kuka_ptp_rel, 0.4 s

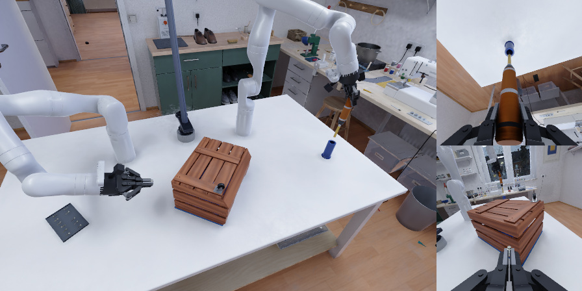R joints -63 63 -50 112 -25 54 121, 418 -251 164, 1 94 -33, 98 -7 -16, 2. L joints 2 6 41 103 13 49 143, 399 655 338, 18 43 -88, -93 38 0, 31. Camera 1016 -216 807, -71 29 -64, 36 93 3

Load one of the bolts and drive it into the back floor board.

R: PTP_REL {A1 -0.69, A2 7.39, A3 -4.32, A4 -0.05, A5 0.01, A6 -0.50, A7 7.89}
L: GRIP(1.1)
